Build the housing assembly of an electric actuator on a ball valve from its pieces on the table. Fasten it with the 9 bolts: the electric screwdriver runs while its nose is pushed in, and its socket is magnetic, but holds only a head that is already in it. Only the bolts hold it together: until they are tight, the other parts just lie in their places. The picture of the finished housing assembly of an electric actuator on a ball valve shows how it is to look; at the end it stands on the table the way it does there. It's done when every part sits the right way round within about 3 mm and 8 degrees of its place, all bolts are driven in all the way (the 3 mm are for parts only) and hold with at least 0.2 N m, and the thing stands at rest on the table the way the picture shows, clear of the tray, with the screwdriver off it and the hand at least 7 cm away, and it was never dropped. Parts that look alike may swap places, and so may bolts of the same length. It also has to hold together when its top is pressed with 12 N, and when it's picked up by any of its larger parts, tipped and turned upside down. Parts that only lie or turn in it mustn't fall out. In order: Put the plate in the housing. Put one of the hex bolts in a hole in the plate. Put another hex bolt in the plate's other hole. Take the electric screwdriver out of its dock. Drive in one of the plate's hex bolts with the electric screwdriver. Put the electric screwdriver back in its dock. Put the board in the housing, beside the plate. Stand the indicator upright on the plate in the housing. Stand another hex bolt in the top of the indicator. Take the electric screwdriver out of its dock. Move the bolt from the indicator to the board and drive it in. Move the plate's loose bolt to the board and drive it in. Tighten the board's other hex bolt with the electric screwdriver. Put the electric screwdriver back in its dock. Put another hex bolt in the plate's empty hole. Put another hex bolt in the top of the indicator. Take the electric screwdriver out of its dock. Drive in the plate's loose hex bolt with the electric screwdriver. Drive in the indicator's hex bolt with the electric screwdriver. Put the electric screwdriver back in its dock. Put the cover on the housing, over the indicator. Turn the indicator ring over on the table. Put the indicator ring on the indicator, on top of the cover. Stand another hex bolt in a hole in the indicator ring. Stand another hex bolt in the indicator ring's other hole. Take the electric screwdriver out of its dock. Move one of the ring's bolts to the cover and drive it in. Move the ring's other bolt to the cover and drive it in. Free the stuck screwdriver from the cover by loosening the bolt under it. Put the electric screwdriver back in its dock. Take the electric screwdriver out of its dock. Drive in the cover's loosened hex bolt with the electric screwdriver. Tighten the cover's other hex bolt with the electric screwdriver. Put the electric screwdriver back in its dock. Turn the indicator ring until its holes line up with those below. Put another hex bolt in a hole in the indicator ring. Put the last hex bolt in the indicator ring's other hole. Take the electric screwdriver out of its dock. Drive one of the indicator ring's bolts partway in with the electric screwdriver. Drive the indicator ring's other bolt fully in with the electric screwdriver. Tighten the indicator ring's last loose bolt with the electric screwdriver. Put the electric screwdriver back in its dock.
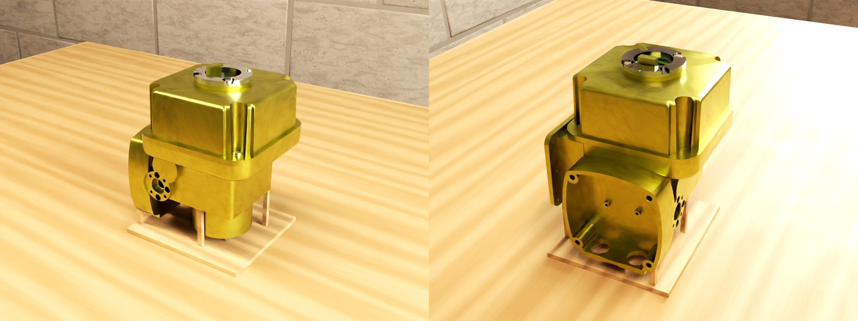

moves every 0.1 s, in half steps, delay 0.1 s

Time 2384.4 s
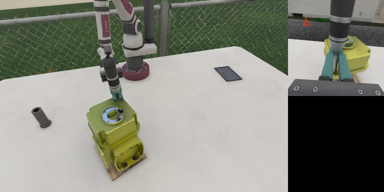C541 R476590350527523407404504473010

hold
R504510498513498502500
hold
hold
hold
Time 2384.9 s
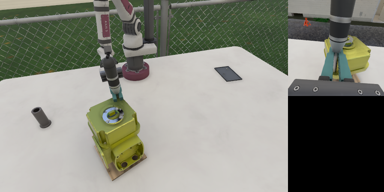C541 R476590350528523407404504473009

hold
hold
hold
R504510498512500505500
R504510498511500508500
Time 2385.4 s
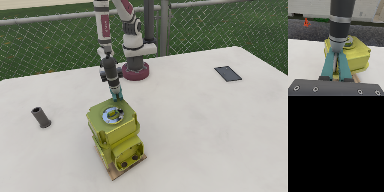C541 R476590350527523407404504473010

hold
R505510497511498508500
R505510497509498509500
hold
hold
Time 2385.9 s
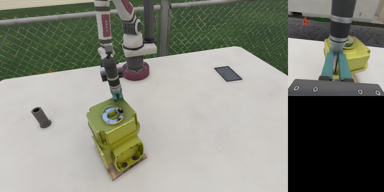C541 R476590350527524407404502473009

hold
hold
hold
hold
hold
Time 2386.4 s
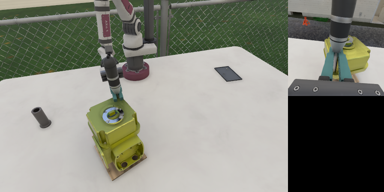C541 R476590350527524407404502473009

hold
hold
hold
hold
hold
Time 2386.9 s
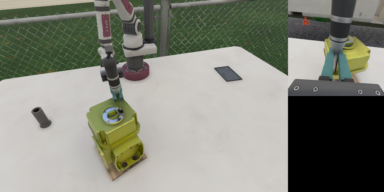C541 R476590350527524407404502473009

hold
hold
hold
hold
hold
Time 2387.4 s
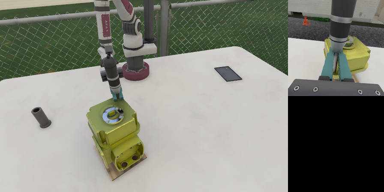C541 R476590350527524407404502473010

hold
hold
hold
hold
hold
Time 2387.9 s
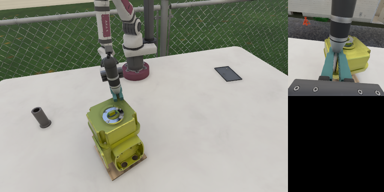C541 R476590350527524407404502473010

hold
hold
R503510496510500506500
hold
hold
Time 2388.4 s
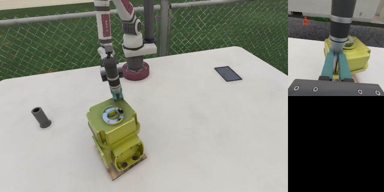C541 R476590350527524407404502473010

hold
hold
hold
hold
hold
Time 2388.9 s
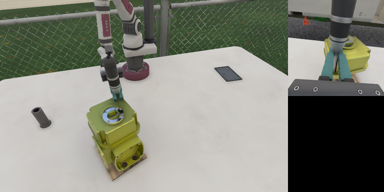C541 R476590350527524407404502473010

hold
hold
hold
hold
hold
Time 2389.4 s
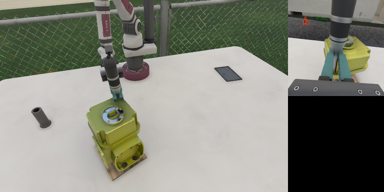C541 R476590350527524407404502473010

hold
hold
hold
hold
hold
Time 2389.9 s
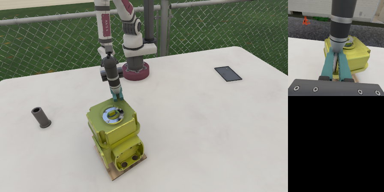C541 R476590350527524407404502473010

hold
hold
hold
hold
hold
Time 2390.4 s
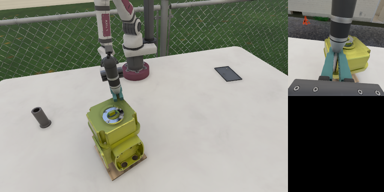C541 R476590350527524407404502473010

hold
hold
hold
hold
hold
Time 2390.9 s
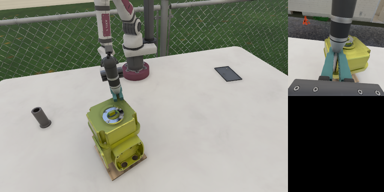C541 R476590350527524407404502473010

hold
hold
R502510499
hold
hold
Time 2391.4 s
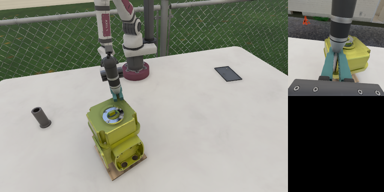C541 R476590350527524407404502473010

hold
hold
R502510499
hold
hold
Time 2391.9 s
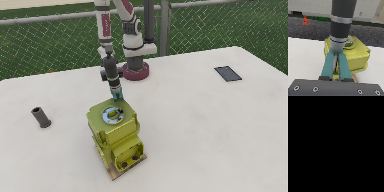C541 R476590350527524407404502473010

hold
hold
hold
hold
hold
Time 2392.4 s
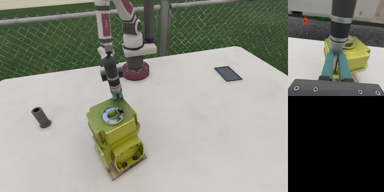C541 R476590350527524407404502473010

hold
hold
hold
R502510499
hold
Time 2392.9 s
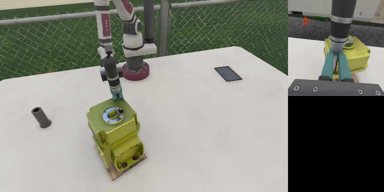C541 R476590350527524407404502473010

hold
R503510501
hold
R501510502
hold
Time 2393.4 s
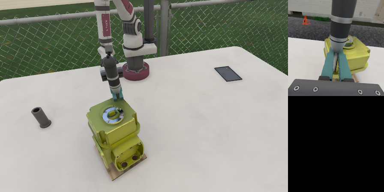C541 R476590350527524407404502473010

hold
hold
hold
hold
hold
